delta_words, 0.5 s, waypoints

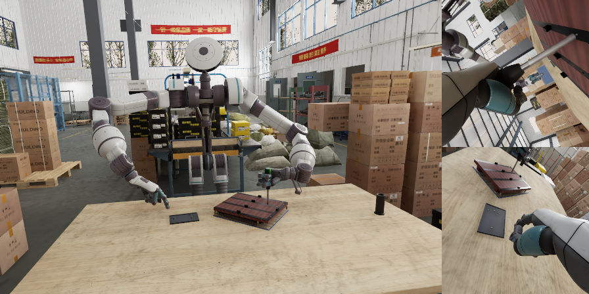R -357 531 1255, 0 100 0, 99 0 -13, 0, tips 44 95 117, 40 136 150, 8 50 80. L 182 428 1302, -68 -1 -74, 73 8 -67, 0, tips 47 -76 128, 29 -51 81, 8 -50 81. Base. Camera 630, -1 19 98, 100 3 0

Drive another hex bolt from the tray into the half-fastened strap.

R right 0t500500500i500500500m500500500 L down 6 tipaway 0t499497498i501493491m500495493 B500500500
